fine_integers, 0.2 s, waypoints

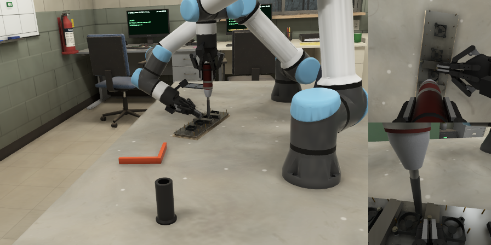R 439 -5 49, -86 15 -49, 18 98 0, 2. L 391 -13 205, 0 -1 -100, 98 -18 0, 36. Camera 209 1367 463, 19 -93 -31, -98 -18 -5
43942,-542,4944,-1868,-20751,-1071,168,39095,-1346,20499,24020,20114,-41,3613

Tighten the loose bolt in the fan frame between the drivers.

44035,-613,4659,-1863,-20828,-1051,0,39083,-1251,20199,24036,20130,-45,2668
